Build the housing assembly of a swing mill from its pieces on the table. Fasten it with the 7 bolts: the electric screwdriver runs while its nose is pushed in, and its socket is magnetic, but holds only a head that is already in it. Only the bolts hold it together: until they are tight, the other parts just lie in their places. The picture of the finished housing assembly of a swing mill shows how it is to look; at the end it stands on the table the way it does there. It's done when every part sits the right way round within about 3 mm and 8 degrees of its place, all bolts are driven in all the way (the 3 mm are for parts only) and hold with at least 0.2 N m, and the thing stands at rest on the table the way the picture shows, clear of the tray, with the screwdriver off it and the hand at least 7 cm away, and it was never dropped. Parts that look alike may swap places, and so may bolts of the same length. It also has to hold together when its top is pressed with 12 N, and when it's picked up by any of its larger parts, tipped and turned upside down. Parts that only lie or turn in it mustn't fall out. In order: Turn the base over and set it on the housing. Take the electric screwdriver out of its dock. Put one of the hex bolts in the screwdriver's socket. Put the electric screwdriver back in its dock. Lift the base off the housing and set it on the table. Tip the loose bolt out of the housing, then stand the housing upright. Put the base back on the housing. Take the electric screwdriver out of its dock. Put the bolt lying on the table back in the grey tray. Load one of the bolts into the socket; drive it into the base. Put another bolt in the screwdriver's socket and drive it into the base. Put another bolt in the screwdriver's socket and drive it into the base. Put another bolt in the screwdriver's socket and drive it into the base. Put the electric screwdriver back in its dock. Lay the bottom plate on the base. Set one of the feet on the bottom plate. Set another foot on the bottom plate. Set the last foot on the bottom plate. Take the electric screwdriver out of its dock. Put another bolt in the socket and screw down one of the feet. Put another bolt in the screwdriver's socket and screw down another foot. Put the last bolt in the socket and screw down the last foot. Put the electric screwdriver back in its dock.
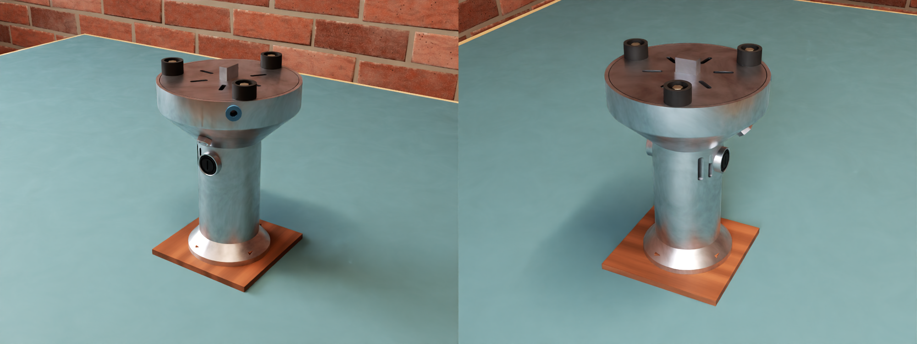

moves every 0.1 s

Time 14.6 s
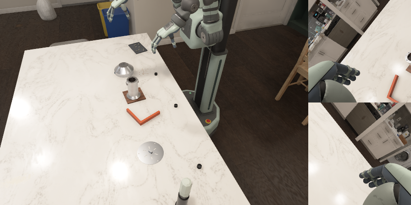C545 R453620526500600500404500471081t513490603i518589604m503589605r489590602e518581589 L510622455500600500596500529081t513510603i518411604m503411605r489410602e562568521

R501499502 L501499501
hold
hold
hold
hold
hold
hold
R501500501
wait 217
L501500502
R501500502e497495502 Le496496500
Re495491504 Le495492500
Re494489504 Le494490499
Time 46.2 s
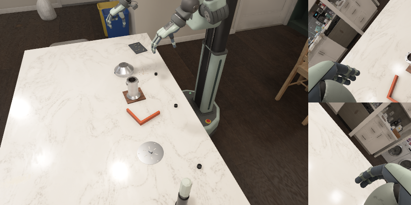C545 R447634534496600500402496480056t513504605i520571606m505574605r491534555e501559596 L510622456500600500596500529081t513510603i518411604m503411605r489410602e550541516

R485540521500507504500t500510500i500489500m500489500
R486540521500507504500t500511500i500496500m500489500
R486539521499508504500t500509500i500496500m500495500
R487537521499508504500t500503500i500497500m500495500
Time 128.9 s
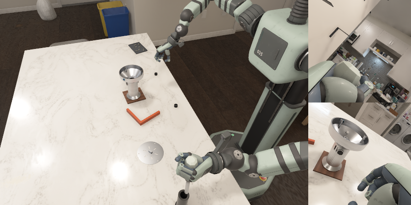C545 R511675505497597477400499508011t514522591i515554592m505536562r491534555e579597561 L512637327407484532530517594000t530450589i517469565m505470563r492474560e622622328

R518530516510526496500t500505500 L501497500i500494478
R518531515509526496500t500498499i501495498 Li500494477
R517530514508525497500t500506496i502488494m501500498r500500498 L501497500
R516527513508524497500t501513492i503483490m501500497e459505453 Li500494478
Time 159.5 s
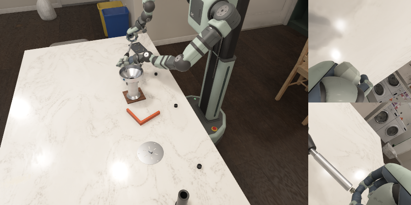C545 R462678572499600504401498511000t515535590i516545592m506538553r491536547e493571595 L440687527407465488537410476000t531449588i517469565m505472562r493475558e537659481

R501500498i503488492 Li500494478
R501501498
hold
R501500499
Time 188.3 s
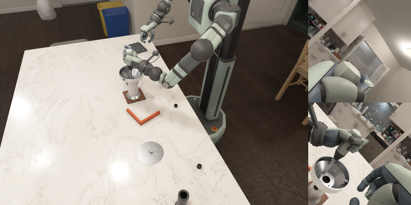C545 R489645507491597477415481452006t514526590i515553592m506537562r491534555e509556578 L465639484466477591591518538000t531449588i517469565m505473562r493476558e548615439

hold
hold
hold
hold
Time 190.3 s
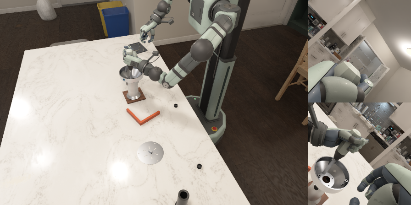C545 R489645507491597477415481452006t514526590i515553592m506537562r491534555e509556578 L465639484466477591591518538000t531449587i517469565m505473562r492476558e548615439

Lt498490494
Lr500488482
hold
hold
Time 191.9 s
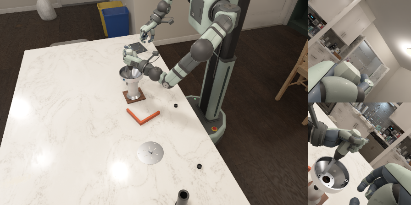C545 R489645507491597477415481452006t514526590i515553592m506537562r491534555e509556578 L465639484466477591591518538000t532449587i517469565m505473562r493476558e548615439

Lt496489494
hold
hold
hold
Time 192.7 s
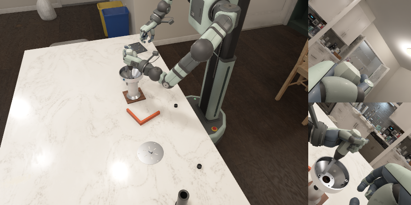C545 R489645507491597477415481452006t514526590i515553592m506537562r491534555e509556578 L465639484466477591591518538000t531449588i517469565m505473562r493476558e548615439

hold
L501502500
L501495500
L501486501e506495496
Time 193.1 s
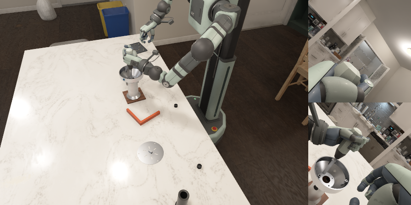C545 R489645507491597477415481452006t514526590i515553592m506537562r491534555e509556578 L465638484466478591591517538000t531449588i517469565m504473562r493476558e548614439

L501478501
L502472501
L503470502
L502471503
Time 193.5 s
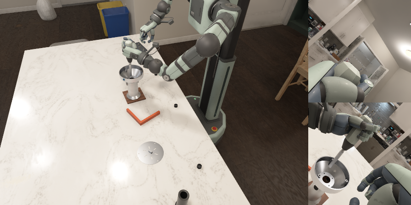C545 R489645507491597477415481452006t514526590i515553592m506537562r491534555e509555577 L465626484466476591591517539000t531449588i517469565m504473562r493476558e552608436

L501473502
L500477501m500491482
L500482501
L500487502
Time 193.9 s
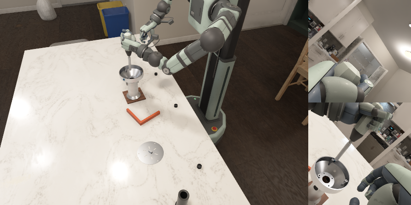C545 R489645507491597477415481452006t514526590i515553592m506537562r491534555e509555578 L465618484466476591591517538000t531449588i517469565m504473562r493476558e555601435

L501493502
hold
hold
hold
hold
hold
hold
Lm501491482
hold
Lt498489494
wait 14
Lt497488493
hold
hold
hold
hold
hold
hold
hold
hold
hold
hold
hold
hold
Lt496488492
hold
hold
Lm500491483
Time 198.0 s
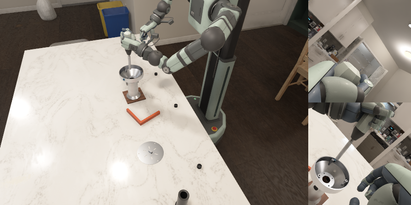C545 R489645507491597477415481452006t514526590i515553592m506537562r491534555e509555577 L465617484466476591591517538000t531449588i517469565m504473562r493476558e556600435

hold
Lt497489494
hold
hold
hold
hold
hold
hold
Lt498489494
hold
hold
hold
hold
hold
hold
hold
hold
Lm501491482
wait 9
Lm500491482
hold
hold
hold
Lt497488493
hold
R501500502
R500502507502500499500
R498506513505499499500
R496512520507498499500
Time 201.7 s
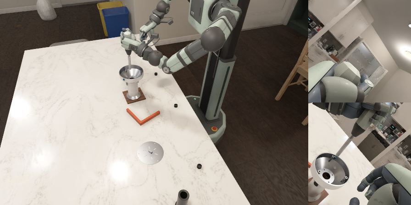C545 R488646509492598480415483451006t514526590i515553592m506537562r491534555e509555579 L465617484466476591591517538000t531449588i517469565m504473562r493476558e556600435

R494518526510498498500
R492522531513497497500
R491523534514497497500
R490523535514497497500e489511511
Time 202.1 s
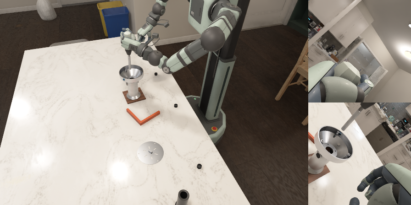C545 R484656523496600499417496445006t514526590i515553592m506537562r491534555e504558582 L465617484466476591591517538000t531449588i517469565m504473562r493476558e556600435

R490522535514497498500
R492521532513497498500
R493520528511497498500
R495516523509498498500
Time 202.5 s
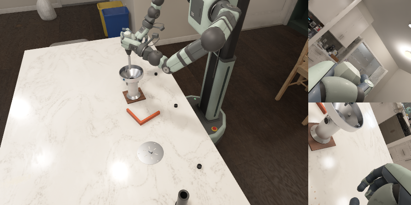C545 R481665536499599517419509442006t514526590i515553592m506537562r491534555e501562586 L465617484466476591591517538000t531449588i517469565m504473562r493476558e556601434

R497513519508499498500 Lt497488492
R498510515506499499500
R499507511504499500500
R500503507 Lr500487482
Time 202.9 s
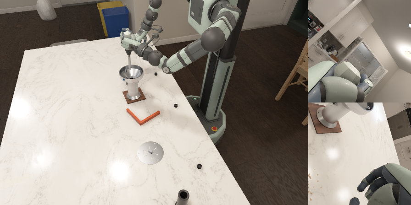C545 R479671544501596527421517442006t514526590i515553592m506537562r491534555e499564585 L465617484466476591591517538000t531449587i517469565m504473562r493476558e556601434

R501501503501500500500
Lt497489494
R501499501
hold
hold
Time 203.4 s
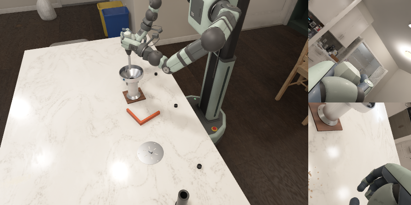C545 R479671545501596529421518442006t514526590i515553592m506537562r491534555e499564585 L465617484466476591591517538000t531449588i517469565m504473562r493476558e556601434

hold
hold
hold
Lt497489494
Lr499488482
hold
hold
Lm501491483
hold
hold
hold
hold
hold
hold
hold
hold
hold
hold
hold
Lm500491482
hold
hold
hold
hold
hold
hold
hold
hold
hold
hold
Lr499488482
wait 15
Lt498489493
hold
hold
hold
hold
hold
Lm501491483
Lt497489494
hold
hold
hold
hold
hold
hold
hold
hold
hold
Lm500491482
hold
hold
hold
hold
hold
hold
hold
hold
Lt496489494
hold
hold
hold
hold
hold
hold
hold
hold
hold
R500499498 L502498500
R497497492498502499500 L504498495
R493494484496504498500 L507497490t498489493
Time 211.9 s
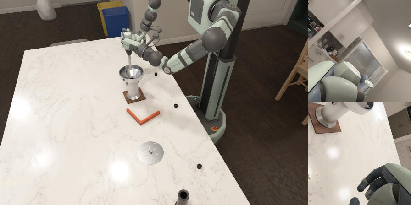C545 R478671543502596528420518443006t514526590i515553592m506537562r491534555e499564584 L465617482466476591591517538000t531449588i517469565m504473562r493476558e557601434

R489492477495505497500 L510497486
R486491470494506497500 L512497483
R484489465493507496500 L514498478499500499500
R482489462492508496500 L515497473r500487482
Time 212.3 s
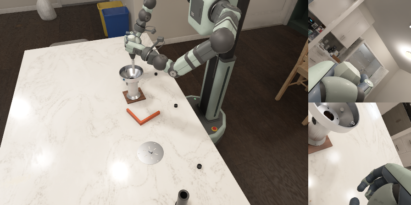C545 R472667529509598519416518449006t514526590i515553592m506537562r491534555e499566581 L470616474466477591591517539000t531449587i517469565m504473562r493476558e564600431

R481489461492508496500 L516495471
R481489461492508496500 L516495472498500500500
R481489460492508496500 L516495474
R481490461492507496500 L515496477
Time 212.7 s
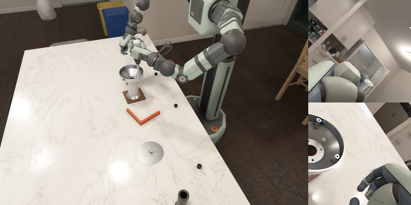C545 R462662508518598504411518458006t514526590i515553592m506537562r491534555e498572573 L477615459465478591591517539000t531449587i517469565m504473562r493476558e573600429

R481490462492507496500 L512497478
R482489465492507496500 L510497480m501491483
R485489471493507497500 L510497483
R489491477494506498500 L510497486
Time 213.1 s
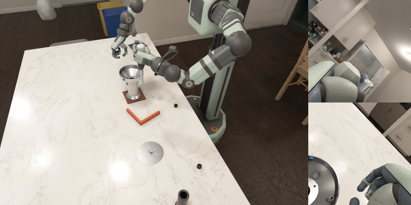C545 R455658492524597492408520466006t514526590i515553592m506537562r491534555e500580563 L482614450465478591591517539000t532449587i517469565m505473562r493476558e578602428

R492493481495505498500 L508497489499500499500
R493495484496503498500 L507497492
R495496489497502499500 L505497494499500500500r499488482
R498497494498502500500 L504498496
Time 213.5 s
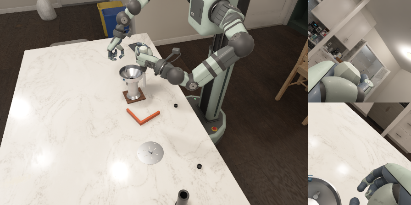C545 R452656485526595486407521469006t514526590i515553592m506537562r491534555e502586557 L484614446465479591591517538000t532449587i517469565m505473562r493476558e581602428

hold
hold
hold
hold
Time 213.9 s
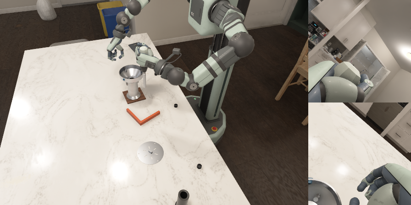C545 R452656484526595485407521470006t514526590i515553592m506537562r491534555e503587556 L484614445465479591591517538000t532449587i517469565m505473562r493476558e581603427

hold
L501498502
Lm500491482
hold
Lr499488482
Lt497489494
hold
hold
hold
hold
hold
hold
hold
hold
hold
hold
hold
hold
hold
hold
Li501494478
hold
hold
hold
hold
hold
Li500494478
hold
hold
hold
hold
hold
hold
hold
Lm501491483
hold
hold
hold
hold
hold
hold
hold
hold
hold
hold
hold
hold
hold
hold
hold
Li500494478
Lm500491482
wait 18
Lt496489494
hold
hold
hold
hold
hold
hold
hold
hold
R501499506 L500499502499499500500t498489493
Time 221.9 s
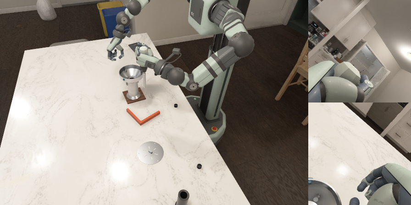C545 R452656484526595485407521470006t514526590i515553592m506537562r491534555e503587556 L484614445465479591591517539000t531449588i517469565m504473562r493476558e581603427

R500499514499499500500 L498500500499498501500
R498497525497498501500 L495502499499496501500
R496496536496497502500 L491503499499494502500
R496495545496497503500e480484549 L489504499498492503500
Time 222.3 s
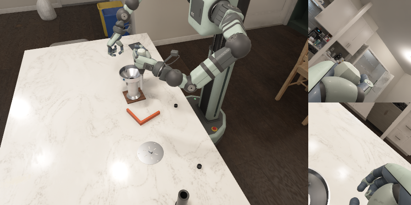C545 R450655496524595482408517466006t514526590i515553592m506537562r491534555e497580568 L481616444459478589587520545000t531449587i517469565m504473562r493476558e578603428

R498495550496496503500 L488506497499490503500m501491483
R499495552495495503500 L487508495499489503500
R498496552495495503500 L486510493499487502500
R496497551495496503500 L484511492499486502500
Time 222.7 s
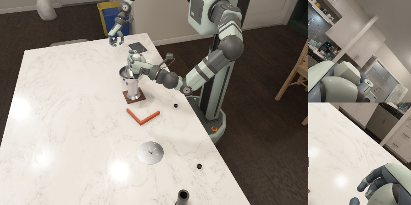C545 R448654519521595476409509459006t514526590i515553592m506537562r491534555e491574594 L473621440445477580577523560000t531449587i517469565m505473562r493476558e573606429

R495498551495496503500 L483511492500485502500
R494498553496496503500 L483511492500485501500
R493497554495496503500 L483511491500485500500
R493496554495495503500e508511553 L484510492501485500500
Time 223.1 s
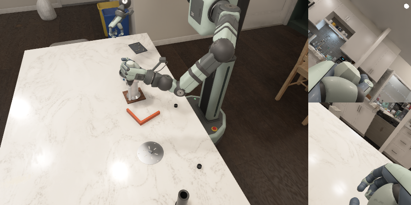C545 R445653541518594470412502453006t514526590i515553592m506537562r491534555e492574618 L465626435429475566561524575000t531449587i517469565m505473562r493476558e566610430

R494496554495495503500 L486509494501485499500i501494478
R494496554495496503500 L487509495501486498500
R494496552495496503500 L487506496501488498500
R494496552495496503500 L488506496501489498500
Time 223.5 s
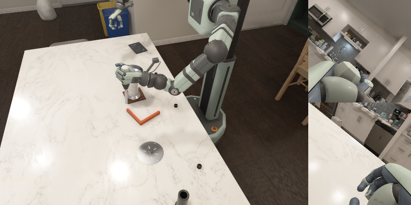C545 R442651564515592464415493447006t514526590i515553592m506537562r491534555e499579641 L458630432417475550545521586000t531449587i517469565m505473562r493476558e561613432

R494497552496496503500 L489505496501490498500
R494497549496496503500 L491505496501492497500
R496497544496496502500 L493504497500493497500i500494478
R498497539496497502500 L495503498500493498500r499487483
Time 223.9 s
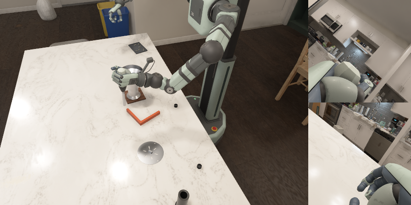C545 R439650582514590460419487443006t514526590i515553592m506537562r491534555e508585654 L454633429411477540536519591000t531449587i517469565m505473562r493476558e557614434

R499497532497497502500 L496502498501494498500
R499497524 L497501499501496498500
R499497517499499501500 L497501499500497498500
R500498511499499501500 L498501499500498499500m500491482
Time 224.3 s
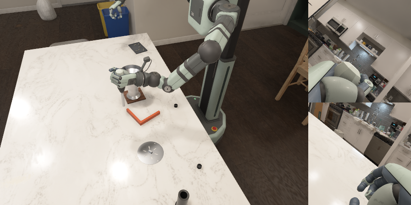C545 R438649594513589457421483441006t514526590i515553592m506537562r491534555e512588659 L452635428408479533530517594000t531449587i517469565m505473562r493476558e555615435

R501499505 L500499500
L501498501500499499500
hold
hold
hold
